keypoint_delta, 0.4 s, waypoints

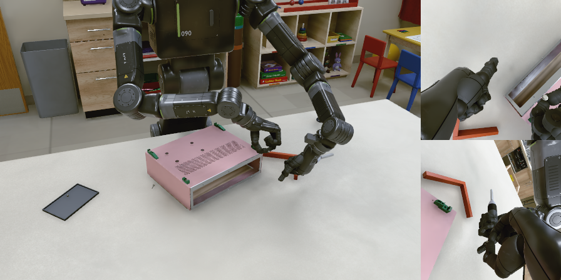R 186 652 990, 23 93 -28, 88 -7 48, 0, tips 18 39 106, 19 52 108, 7 44 70, -10 41 62, -21 40 57. L 235 710 1030, -67 36 65, -2 -88 47, 0, tips 65 -95 80, 21 -39 75, 5 -32 67, -12 -31 66, -29 -46 77. Base. Camera 792, 0 52 85, 100 0 0

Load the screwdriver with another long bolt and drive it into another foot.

R500500500496500498504499502t500501499i500499500m500500500l500500500 L482420419463537425473533421t500500500i500499496m500497495r500498497l500500499 B500500500
